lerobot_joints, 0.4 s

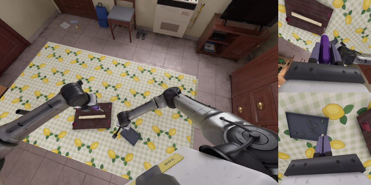R joints 40 13 -94 93 51 -68 -48, 289 60 73, -17 21 -96, 76 65 1, 2. L joints 78 38 -93 114 76 -85 60, 455 138 328, 2 1 -100, -28 -96 -2, 29. Torso joints 512. Base. Camera 209 -27 875, 32 -17 -93, -48 -88 0
{"right_j1.pos": 39.5, "right_j2.pos": 13.4, "right_j3.pos": -93.5, "right_j4.pos": 92.7, "right_j5.pos": 50.8, "right_j6.pos": -68.2, "right_j7.pos": -48.0, "right_grip.pos": 2, "left_j1.pos": 77.8, "left_j2.pos": 38.3, "left_j3.pos": -93.3, "left_j4.pos": 113.5, "left_j5.pos": 75.6, "left_j6.pos": -84.6, "left_j7.pos": 60.0, "left_grip.pos": 31, "t1.pos": 512.1, "forward.pos": 0.0, "left.pos": 0.0, "turn_left.pos": 0.0}

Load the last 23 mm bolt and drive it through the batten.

{"right_j1.pos": 33.5, "right_j2.pos": 16.7, "right_j3.pos": -83.9, "right_j4.pos": 92.5, "right_j5.pos": 49.3, "right_j6.pos": -58.9, "right_j7.pos": -34.3, "right_grip.pos": 0, "left_j1.pos": 77.3, "left_j2.pos": 37.9, "left_j3.pos": -92.9, "left_j4.pos": 113.9, "left_j5.pos": 75.9, "left_j6.pos": -84.1, "left_j7.pos": 61.4, "left_grip.pos": 0, "t1.pos": 512.2, "forward.pos": 0.1, "left.pos": 0.1, "turn_left.pos": 0.0}
